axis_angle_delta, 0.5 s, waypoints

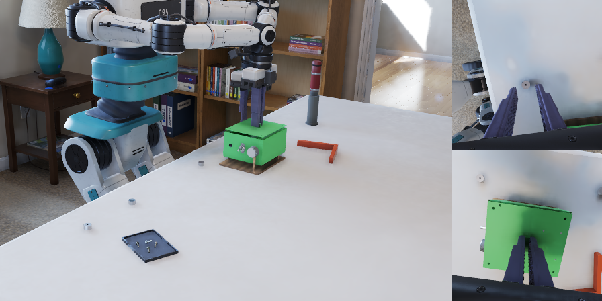R 481 15 124, -1 0 -100, 3 100 0, 7. L 364 190 59, 0 0 -100, 100 0 0, 34. Camera 1226 -1449 615, -47 81 -34, 86 51 3

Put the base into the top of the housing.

right position: -0.2 0.0 -0.2; gripper: 0.0
left position: 0.0 0.0 0.0
